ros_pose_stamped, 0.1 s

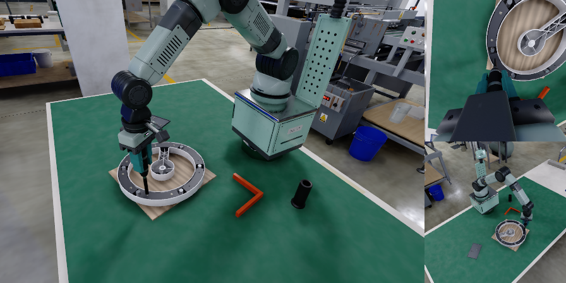R 547 61 171, 0 0 -100, -81 -59 0, 29. Camera 659 572 616, -45 -68 -58, -85 52 6
pose: {position: {x: 0.5471, y: 0.0612, z: 0.1715}, orientation: {x: -0.891, y: 0.455, z: 0.000, w: 0.001}}
gripper: {position: 0.0290}

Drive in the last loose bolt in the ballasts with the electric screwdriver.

pose: {position: {x: 0.5467, y: 0.0612, z: 0.1677}, orientation: {x: -0.891, y: 0.455, z: 0.000, w: 0.000}}
gripper: {position: 0.0000}
